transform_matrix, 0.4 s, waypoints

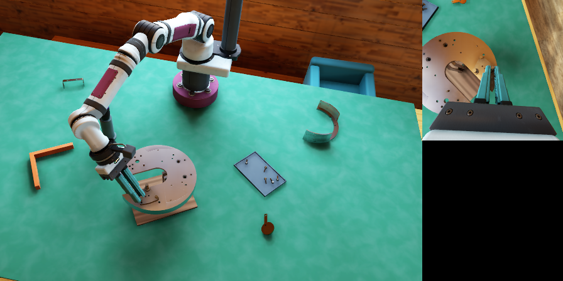R 560 -43 139, 17 52 -84, 95 -31 0, 8. Camera 1067 175 1042, -63 -6 -77, -18 98 7
matrix: 0.257 0.951 0.171 0.560 0.799 -0.309 0.516 -0.043 0.543 0.004 -0.839 0.139; gripper: 0.008

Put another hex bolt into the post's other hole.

matrix: 0.253 0.951 0.177 0.560 0.801 -0.309 0.513 -0.044 0.543 0.012 -0.840 0.133; gripper: 0.000
